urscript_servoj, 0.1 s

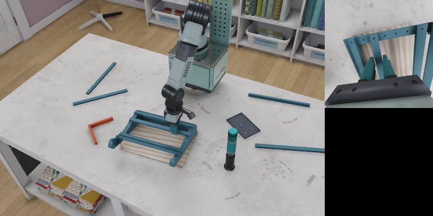R joints -35 49 -23 110 38 29 67, 434 106 101, 0 1 -100, 99 14 0, 23. Camera 1338 678 1272, -59 -41 -69, -51 85 -7
servoj([-0.6050, 0.8534, -0.3961, 1.9181, 0.6688, 0.5061, 1.1613])
rq_move(192)

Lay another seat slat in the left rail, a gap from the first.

servoj([-0.6075, 0.8421, -0.4013, 1.9211, 0.6646, 0.5148, 1.1639])
rq_move(165)
